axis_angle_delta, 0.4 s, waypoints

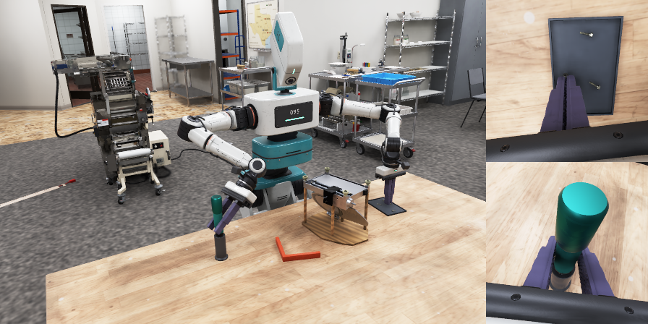R 463 -542 124, 15 -76 -64, -98 -18 -1, 31. L 472 268 15, 0 0 -100, -2 -100 0, 2. Base. Camera 1533 -942 768, -85 41 -34, 45 89 -5

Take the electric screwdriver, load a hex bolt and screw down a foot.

right position: -0.1 -0.1 0.5; rotation: 0.07 0.73 0.68 0.3; gripper: 0.0
left position: 0.0 0.0 -0.1; rotation: 0.09 0.00 -1.00 0.5; gripper: 0.0
base: 0.0 0.0 0.0
